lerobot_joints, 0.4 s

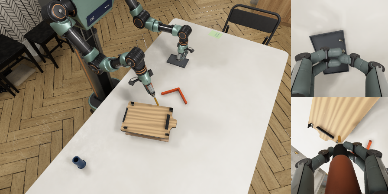R joints 27 -2 101 -2 -108 -145, 592 -223 251, 34 1 -94, -77 58 -27, 18, tips 0 -18 145, 12 15 145, -12 18 146. L joints 27 1 69 1 -95 80, 563 249 64, 1 0 -100, -16 -99 -1, 0, tips 0 6 128, 12 -4 130, -12 -4 130. Torso joints 780. Base. Camera 904 -723 1088, -32 45 -83, 86 51 -5
{"right_j1.pos": 27.5, "right_j2.pos": -2.3, "right_j3.pos": 101.2, "right_j4.pos": -1.7, "right_j5.pos": -108.5, "right_j6.pos": -144.6, "right_grip.pos": 14, "right_thumb_x.pos": 0.0, "right_thumb_y.pos": -18.1, "right_thumb_z.pos": 144.6, "right_index_x.pos": 11.5, "right_index_y.pos": 15.5, "right_index_z.pos": 145.5, "right_middle_x.pos": -11.5, "right_middle_y.pos": 18.1, "right_middle_z.pos": 145.8, "left_j1.pos": 27.0, "left_j2.pos": 1.2, "left_j3.pos": 68.8, "left_j4.pos": 1.1, "left_j5.pos": -95.2, "left_j6.pos": 80.1, "left_grip.pos": 0, "left_thumb_x.pos": 0.0, "left_thumb_y.pos": 6.0, "left_thumb_z.pos": 128.3, "left_index_x.pos": 11.5, "left_index_y.pos": -3.7, "left_index_z.pos": 129.6, "left_middle_x.pos": -11.5, "left_middle_y.pos": -4.0, "left_middle_z.pos": 130.1, "t1.pos": 779.6, "forward.pos": 0.0, "left.pos": 0.0, "turn_left.pos": 0.0}

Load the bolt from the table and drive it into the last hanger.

{"right_j1.pos": 27.7, "right_j2.pos": -2.3, "right_j3.pos": 101.0, "right_j4.pos": -1.6, "right_j5.pos": -108.5, "right_j6.pos": -144.6, "right_grip.pos": 2, "right_thumb_x.pos": 0.0, "right_thumb_y.pos": 12.6, "right_thumb_z.pos": 128.7, "right_index_x.pos": 11.5, "right_index_y.pos": -5.5, "right_index_z.pos": 136.1, "right_middle_x.pos": -11.5, "right_middle_y.pos": -9.9, "right_middle_z.pos": 132.7, "left_j1.pos": 27.3, "left_j2.pos": 1.2, "left_j3.pos": 68.4, "left_j4.pos": 1.0, "left_j5.pos": -95.1, "left_j6.pos": 80.1, "left_grip.pos": 0, "left_thumb_x.pos": 0.0, "left_thumb_y.pos": 4.3, "left_thumb_z.pos": 127.3, "left_index_x.pos": 11.5, "left_index_y.pos": -2.1, "left_index_z.pos": 128.7, "left_middle_x.pos": -11.5, "left_middle_y.pos": -2.9, "left_middle_z.pos": 129.6, "t1.pos": 779.7, "forward.pos": 52.7, "left.pos": 41.1, "turn_left.pos": -0.1}
